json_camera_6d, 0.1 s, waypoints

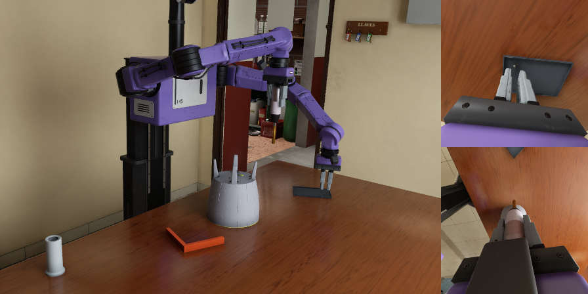R 194 -155 1548, -4 97 25, 80 18 -57, 36. L 411 153 1745, -5 97 26, -98 -10 18, 15. Base. Camera 619, 4 -97 -26
{"right": {"position": [0.194, -0.155, 1.548], "rotation": [0.600, -0.178, 0.780, 0.799, 0.184, -0.573], "gripper": 0.036}, "left": {"position": [0.411, 0.153, 1.745], "rotation": [-0.197, 0.241, -0.950, -0.979, -0.101, 0.177], "gripper": 0.015}, "base": [0.000, 0.000, 0.000]}

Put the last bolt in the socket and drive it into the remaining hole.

{"right": {"position": [0.193, -0.156, 1.548], "rotation": [0.601, -0.176, 0.779, 0.798, 0.176, -0.576], "gripper": 0.026}, "left": {"position": [0.410, 0.159, 1.746], "rotation": [-0.197, 0.241, -0.950, -0.979, -0.099, 0.178], "gripper": 0.015}, "base": [0.000, 0.000, -0.001]}
